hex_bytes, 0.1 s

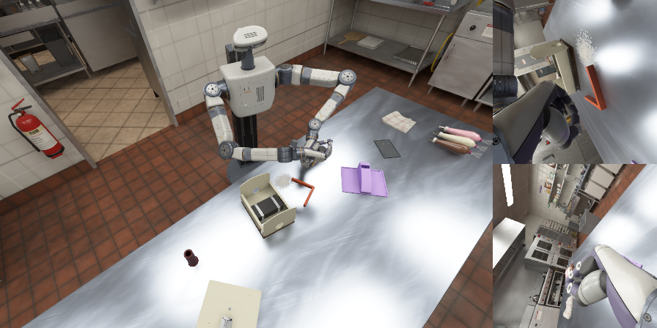R 344 797 806, 78 -18 60, 62 21 -75, 0, tips 17 34 122, 22 42 123, 5 34 118, -10 39 75, -21 38 73. L 282 979 821, 36 48 -80, 93 -11 35, 0, tips 18 -38 106, 19 -51 108, 7 -44 71, -10 -41 62, -21 -40 57. Base. Camera 1075, -5 75 66, 100 7 0

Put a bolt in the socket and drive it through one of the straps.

7FA7FD7FD800800800FFF800800800800800800800800800800800800800800800800800800800800800FFF800800800800800800800800800800800800800800800800800800
